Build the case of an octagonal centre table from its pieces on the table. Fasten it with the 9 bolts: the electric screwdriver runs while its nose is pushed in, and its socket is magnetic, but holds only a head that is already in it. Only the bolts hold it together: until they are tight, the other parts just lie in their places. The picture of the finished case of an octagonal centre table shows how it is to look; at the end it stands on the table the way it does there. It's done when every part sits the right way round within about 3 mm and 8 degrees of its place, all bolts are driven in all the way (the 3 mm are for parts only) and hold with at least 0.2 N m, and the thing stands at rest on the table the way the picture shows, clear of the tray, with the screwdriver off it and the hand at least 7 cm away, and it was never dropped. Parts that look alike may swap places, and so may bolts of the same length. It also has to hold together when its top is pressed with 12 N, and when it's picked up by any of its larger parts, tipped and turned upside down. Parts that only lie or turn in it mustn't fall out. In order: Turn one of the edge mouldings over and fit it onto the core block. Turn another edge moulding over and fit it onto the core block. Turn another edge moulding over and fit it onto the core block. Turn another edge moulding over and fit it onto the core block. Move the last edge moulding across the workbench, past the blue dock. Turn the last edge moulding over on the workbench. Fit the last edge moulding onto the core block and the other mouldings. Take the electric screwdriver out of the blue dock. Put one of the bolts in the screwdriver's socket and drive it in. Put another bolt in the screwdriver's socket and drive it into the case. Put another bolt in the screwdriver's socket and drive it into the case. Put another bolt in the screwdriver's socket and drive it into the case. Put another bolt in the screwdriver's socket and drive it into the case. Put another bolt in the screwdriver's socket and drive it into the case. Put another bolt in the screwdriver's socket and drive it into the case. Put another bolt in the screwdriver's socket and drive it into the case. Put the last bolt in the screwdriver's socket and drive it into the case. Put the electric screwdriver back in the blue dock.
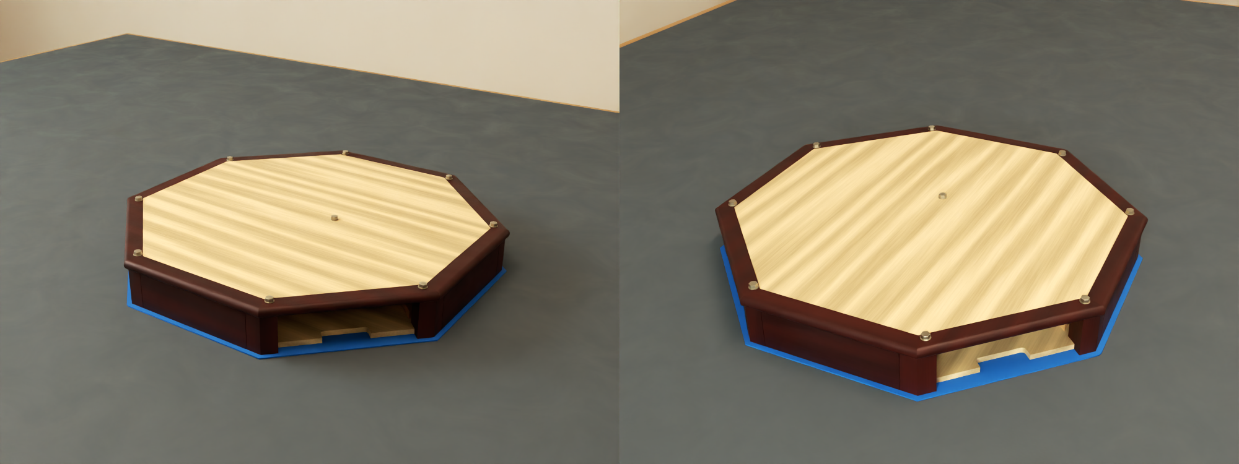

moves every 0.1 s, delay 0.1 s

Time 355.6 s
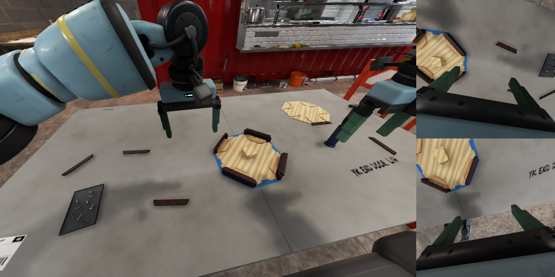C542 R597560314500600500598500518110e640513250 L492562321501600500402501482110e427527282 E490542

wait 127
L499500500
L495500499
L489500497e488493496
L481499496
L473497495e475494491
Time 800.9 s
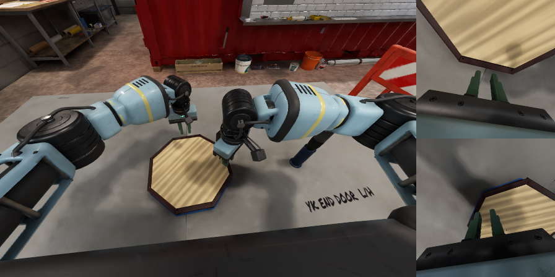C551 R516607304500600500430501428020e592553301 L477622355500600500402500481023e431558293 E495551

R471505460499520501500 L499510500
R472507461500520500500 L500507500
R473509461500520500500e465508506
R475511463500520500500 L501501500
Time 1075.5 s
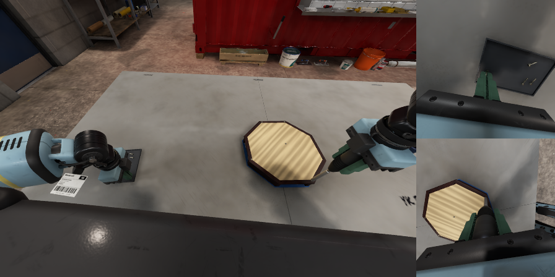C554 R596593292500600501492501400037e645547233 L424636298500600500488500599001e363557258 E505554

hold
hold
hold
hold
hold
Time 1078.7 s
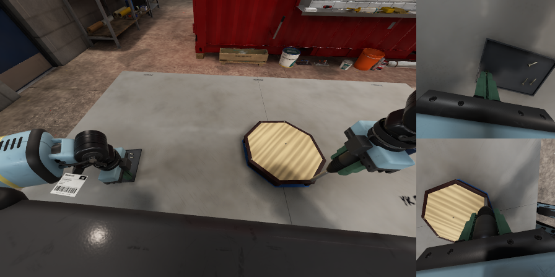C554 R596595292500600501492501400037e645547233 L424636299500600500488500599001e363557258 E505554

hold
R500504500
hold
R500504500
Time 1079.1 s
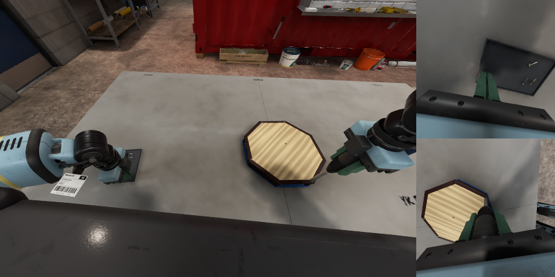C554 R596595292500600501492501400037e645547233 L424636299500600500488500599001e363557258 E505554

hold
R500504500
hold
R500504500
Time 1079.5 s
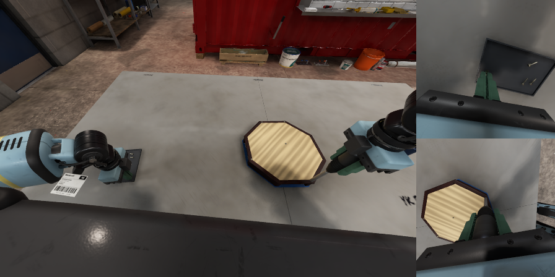C554 R596595292500600501492501400037e645547233 L424636299500600500488500599001e363557258 E505554

hold
R500504500
R500505500
hold
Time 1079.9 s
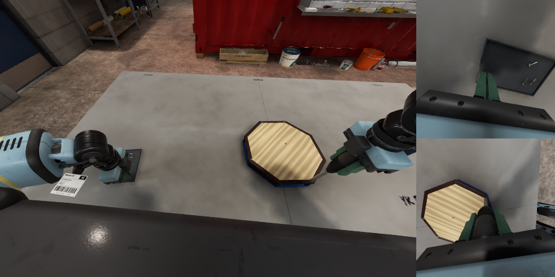C554 R596596292500600501492501400037e645547233 L424636299500600500488500599001e363557258 E505554

hold
hold
hold
hold
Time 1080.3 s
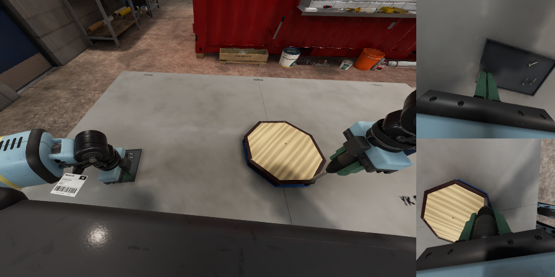C554 R596596292500600501492501400037e645547233 L424636299500600500488500599001e363557258 E505554

hold
hold
hold
hold
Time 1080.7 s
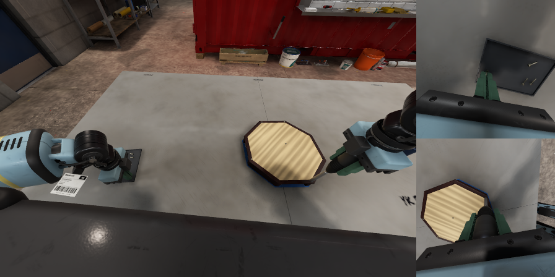C554 R596596292500600501492501400037e645547233 L424636299500600500488500599001e363557258 E505554

hold
hold
hold
hold
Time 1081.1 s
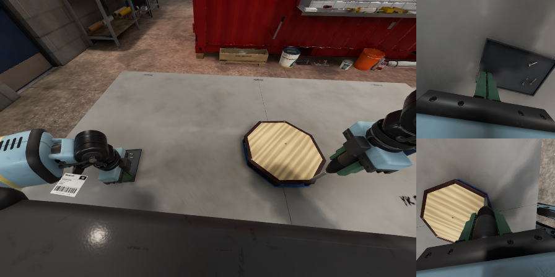C554 R596596292500600501492501400037e645547233 L424636299500600500488500599001e363557258 E505554

hold
R500504500
hold
hold
R500504500
hold
R500505500
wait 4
Re499512500
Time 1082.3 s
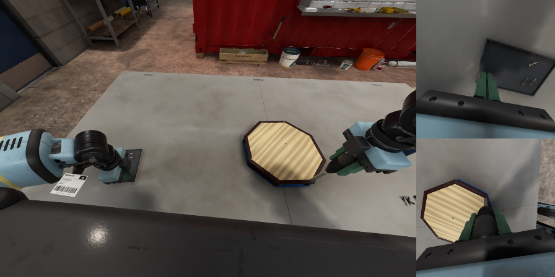C554 R596596292500600501492501400037e645548233 L424636299501600500488500599001e363557258 E505554

hold
hold
hold
hold
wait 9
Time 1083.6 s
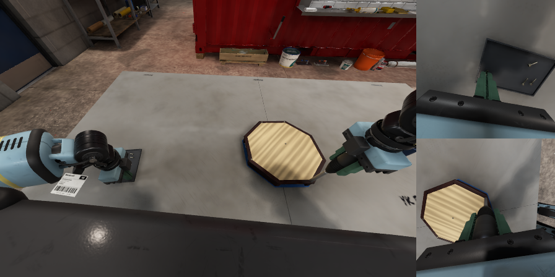C554 R596596292500600501492501400037e645550233 L424636299500600500488500599001e363557258 E505554

hold
hold
hold
hold
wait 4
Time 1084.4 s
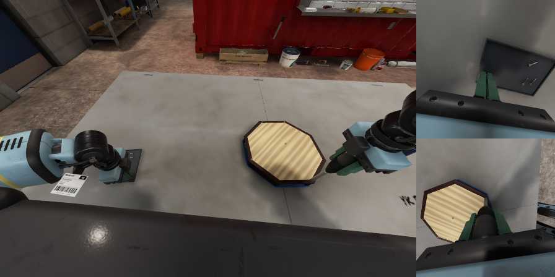C554 R596596292500600501492501400037e645550233 L424636299500600500488500599001e363557258 E505554

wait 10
R500504500
R500503500 L501498500500501499500
R500501500 L503494500500504498500
R500499500 L506489501500508497500
R500497500 L511486502500514494500
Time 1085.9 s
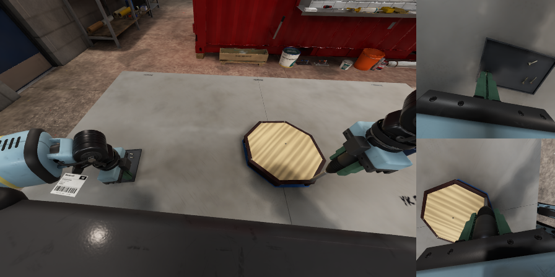C554 R596595292500600500492500400037e645550233 L425634298503600500492500600001e363556257 E505554

R500492500 L517483504501520491500
R498485501 L522482505503526488500
R493477502 L526483505505531486500
R488474503 L529486506506534485500
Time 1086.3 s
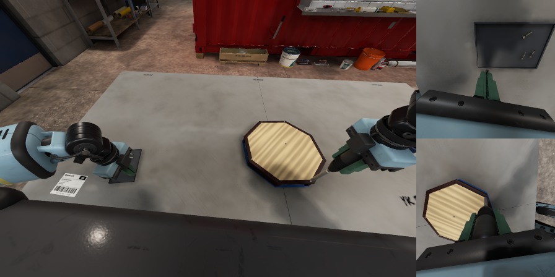C554 R595591292500600500492500400037e644549235 L433627300517598500526496597001e363555257 E505554

R481473505 L531487507508535484500
R475474507 L531488506510534484500
R470474509e487489534 L532489507512534484500e504502509
R465477511e485479534 L533490508514533483500
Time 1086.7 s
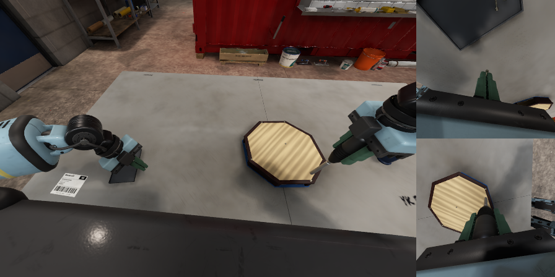C554 R585579295500600500492500400037e639547248 L447621303540592498567473569001e364556260 E505554

R461480512e481474535 L534491508516532483500
R458483513e478474535 L534492507518531483500
R457486513e475476534 L534492506520530483500
R456486512 L533491507522528483500
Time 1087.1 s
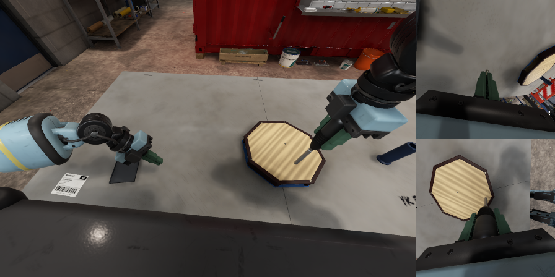C554 R568572300501600500492500400037e630536264 L462617307560580495579442521001e368560266 E505554

R456488512e470478530 L533493507524527482500
R457491513e469478527 L533494507526525482500e510521508
R457492513 L533493507527523483500
R457495512 L533495505528522483500
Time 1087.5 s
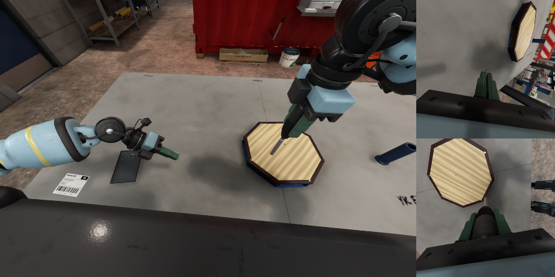C554 R549567306501600500492500400037e615529277 L477614310577563494559426467001e373568270 E505554

R456493513 L533492507530521482500
R457498513e463493521 L533495506530518482500
R456498513 L533494508532516482500
R457499512 L532495508533514482500
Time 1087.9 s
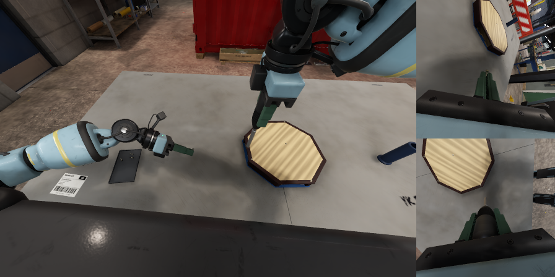C554 R529564311501600500492500400037e598524286 L492610313590543494523441423001e381580272 E505554

R461501511 L530495508532512483500
R467505510 L528497507530510484500
R475505508 L524498505525507486500
R482504504 L518499503520505490500e521519496
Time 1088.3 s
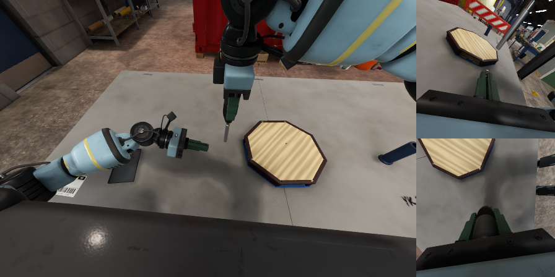C554 R513565316501600500492500400037e584524291 L505608316597523493498480402001e393594271 E505554

R490503502 L512499502514503493500
R496502501 L508499501508502496500
L504501500504501498500
hold
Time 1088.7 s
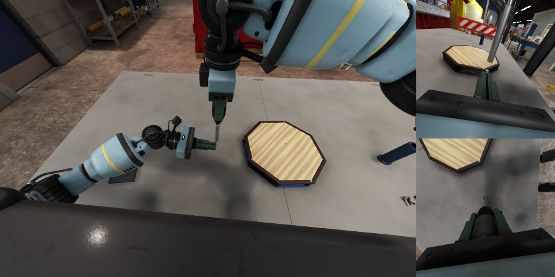C554 R509568317500600500492501400037e581525292 L510609318599515492492499400001e398599270 E505554

hold
hold
hold
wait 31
R500501500
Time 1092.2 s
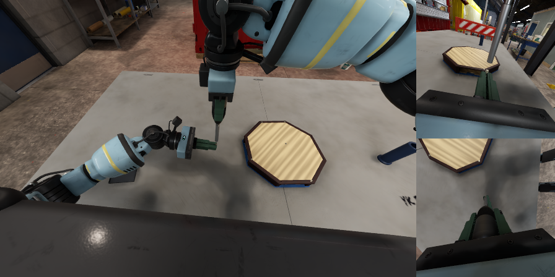C554 R509568317500600501492501400037e581525292 L510609318599515492492500400001e398599270 E505554

R499505500
R499508499
R499508499
R500507500 L500499500
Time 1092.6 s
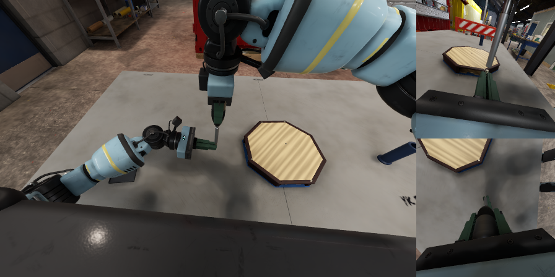C554 R509571317500600501492501400037e581527293 L510609318599515492492500400001e398599270 E505554

R500504500
R500502499
hold
hold
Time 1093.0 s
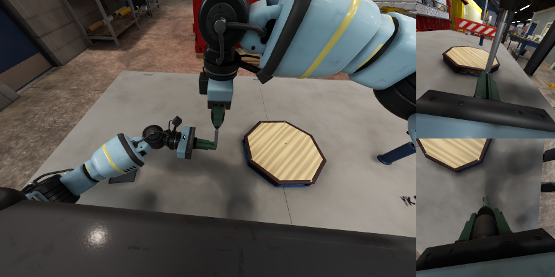C554 R509573317500600501492501400037e581528293 L510609318599515492492500400001e397599270 E505554

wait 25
R501500500
hold
R501500500
R501500500
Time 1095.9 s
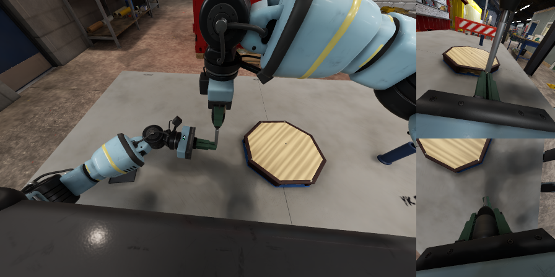C554 R509573317500600501492501400037e582528293 L510609318599515492492499400001e397599270 E505554

hold
R500499500500507500500
R500499500500522500500
R500500500500533500500
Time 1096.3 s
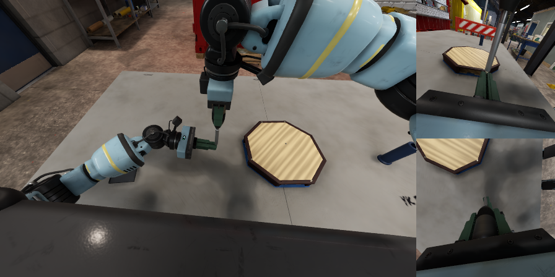C554 R509573317500600501477501403037e582527293 L510609318599515492492500400001e397599270 E505554

R500500500500537500500
R500499499500523500500
R499499499500493500500
R499499499500470500500
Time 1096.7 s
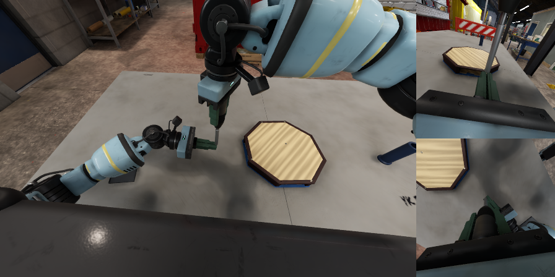C554 R509573317500600501452501412037e582527293 L510608318599514492492500400001e398599270 E505554

R499500500500462500500
R500500500500461500500
R500500500499462500500
R500500499499462500500
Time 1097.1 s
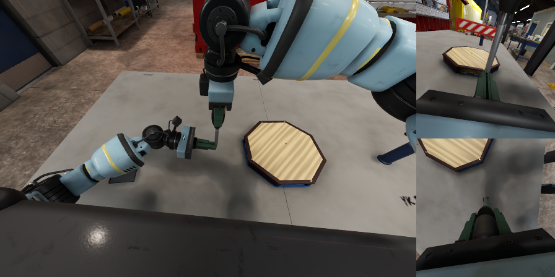C554 R509573317500600501509501400037e582529293 L509609318599515492492500400001e397599270 E505554

R500500499500462500500
R500500499500482500500
R500500500499514500500
R500500500499532500500
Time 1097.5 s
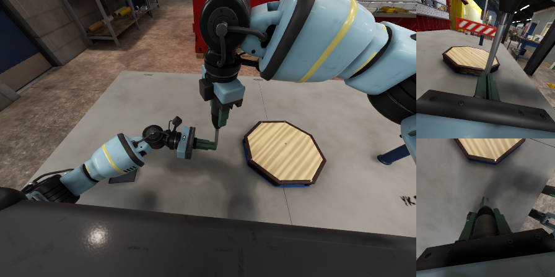C554 R509573317500600501530501405037e582530293 L509609317599515492492500400001e397599270 E505554

R500500500500536500500
R500500499500527500500
R500500499500512500500
hold
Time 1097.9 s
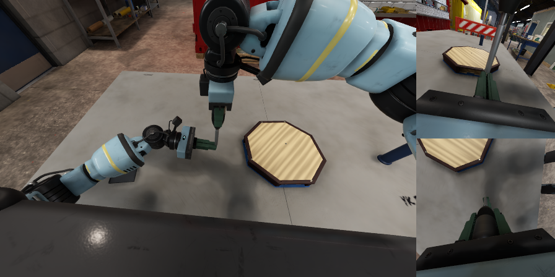C554 R509573317500600501492501400037e582530293 L510609318599515492492500400001e397599270 E505554

hold
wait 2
Re498517503
hold
R500500500499500501500
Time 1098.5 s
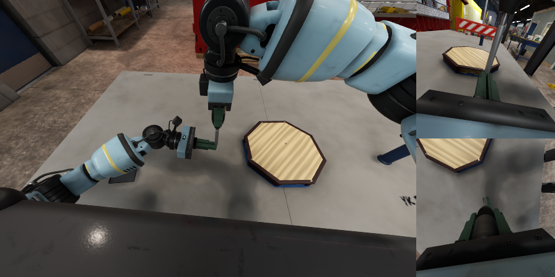C554 R509573317501600501492501400037e581533294 L509608317599515492492500400001e397599270 E505554

hold
hold
hold
hold
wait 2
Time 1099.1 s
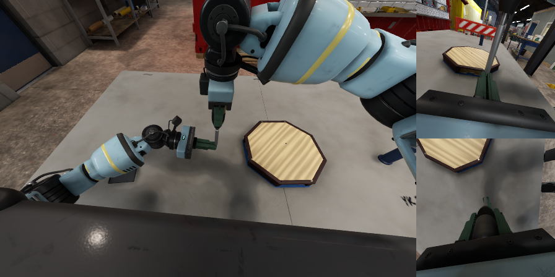C554 R509573317500600501492501400037e581533294 L509608317599515492492500400001e397599270 E505554

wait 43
L500500500500500500514
L500500500500500500505
hold
Re500495499 L499500500500500500504
R500497500 L497500500500500500507
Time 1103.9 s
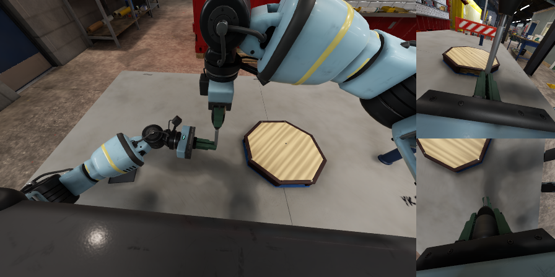C554 R509573317500600501492501400037e581533294 L509608317599515492492500400003e397598270 E505554

R500495500 L493500500
R502493499 L487501500499499502500
R506488497 L480498502500499506500
R513488494e513487495 L472498502500500510500
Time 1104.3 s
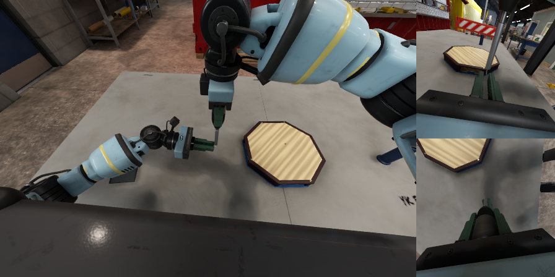C554 R510572317500600500492500400037e582532293 L505609318598517493493499400010e393596269 E505554

R521490491e522481491 L464500502500500513500
R528491488 L458501503500500517500
R534494486 L454501504500500521500
R539498484 L451502503500500523500
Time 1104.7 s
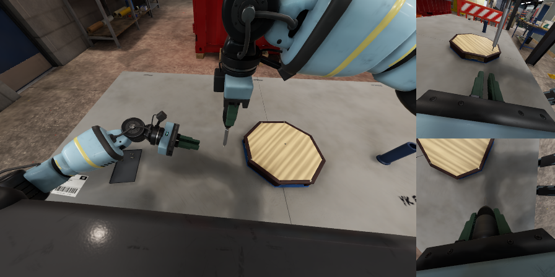C554 R520568313500600501492501400037e595528289 L488609319592539493494498400010e381583269 E505554

R542501483e540502481 L448503503501500523500
R542503482 L446504503501499524503
R541506481 L447504504500499524500
R541509481 L447505504500499524500
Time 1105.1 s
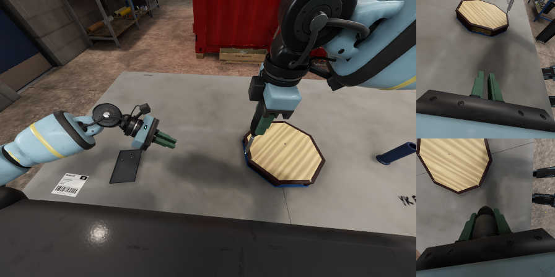C554 R538570305499600501492501400037e613531280 L465611321573569495496497400013e372569267 E505554

R542510482 L447505505501499524496
R542511482 L447508505501499524500
R539515482 L447511505501499524500
R534519483e528510467 L448514504501499524500
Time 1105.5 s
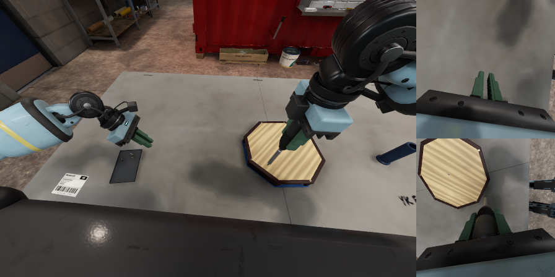C554 R557575297499600501492501400037e628536265 L442614323544590497499497400009e368562265 E505554

R528521487 L450516503501499524500
R522520491 L456516502501499521500e498494500
R515517494 L464514502501499517500
R509514496 L473512502501500514500
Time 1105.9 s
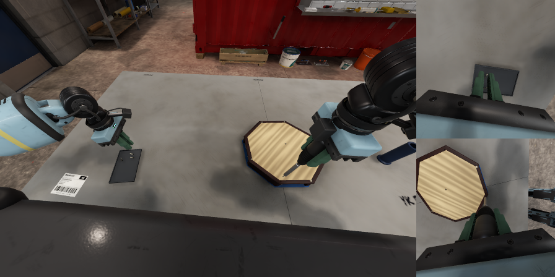C554 R568584291500600500492500400037e636540254 L421619324512599499502499400009e366559263 E505554

R504508499 L482509502500500510500
R501504500 L490507502500500506500
R500501501 L496503501
hold
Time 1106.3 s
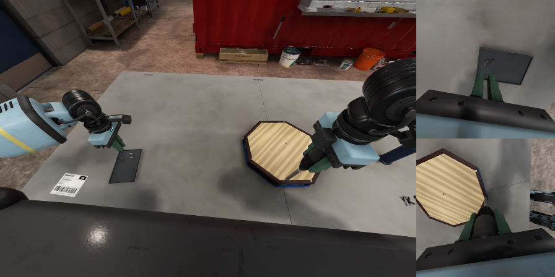C554 R570587291500600500492500400037e637541253 L414623324499600499502499400009e367560264 E505554

hold
L500500500
hold
hold
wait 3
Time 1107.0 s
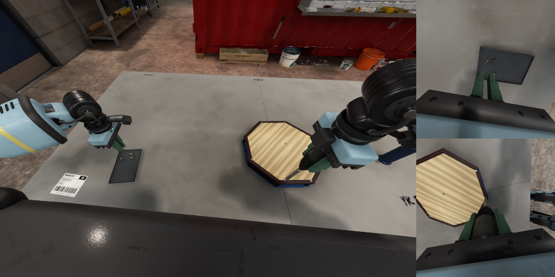C554 R570587291500600500492500400037e637541253 L414623324499600499502499400009e367560264 E505554

hold
hold
hold
hold
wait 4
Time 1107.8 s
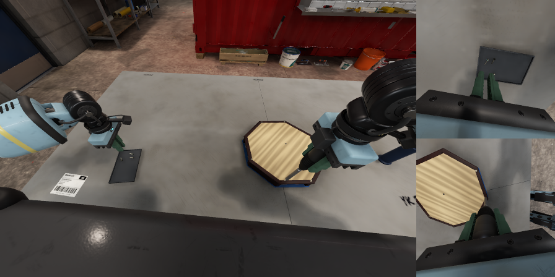C554 R570587291500600500492500400037e637541253 L414623324499600499502499400009e367560264 E505554

hold
hold
hold
hold
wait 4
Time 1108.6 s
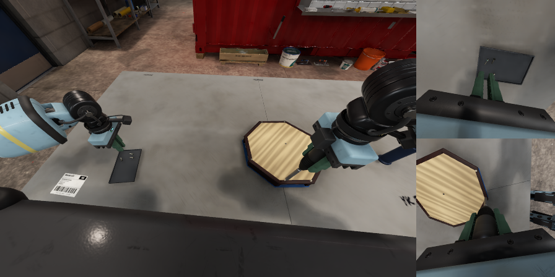C554 R570587291500600500492500400037e637541253 L414623324499600499502499400009e367560264 E505554

hold
hold
hold
hold
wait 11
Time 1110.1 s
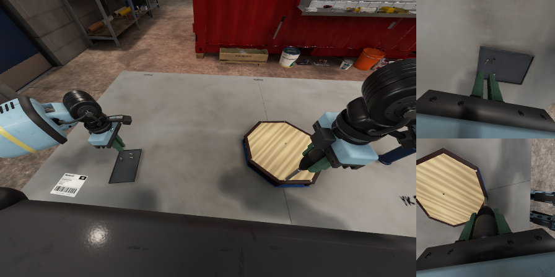C554 R570587291500600500492500400037e637541253 L414623324499600499502499400009e367560264 E505554

hold
hold
hold
hold
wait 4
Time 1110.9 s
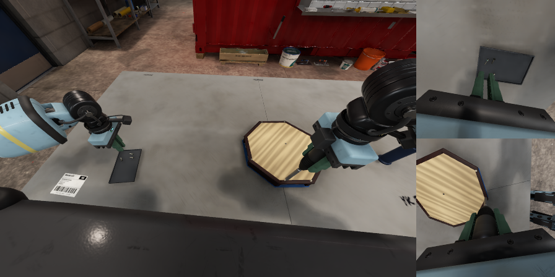C554 R570587291500600500492500400037e637541253 L414623324499600499502499400009e367560264 E505554

hold
hold
hold
hold
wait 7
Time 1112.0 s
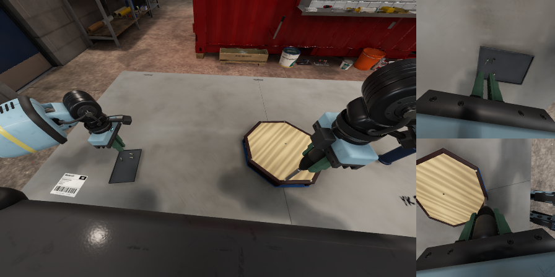C554 R570587291500600500492500400037e637541253 L414623324499600499502499400009e367560264 E505554

hold
hold
hold
hold
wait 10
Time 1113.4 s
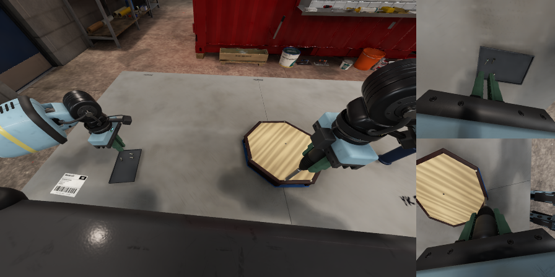C554 R570587291500600500492500400037e637541253 L414623324499600499502499400009e367560264 E505554

hold
hold
hold
hold
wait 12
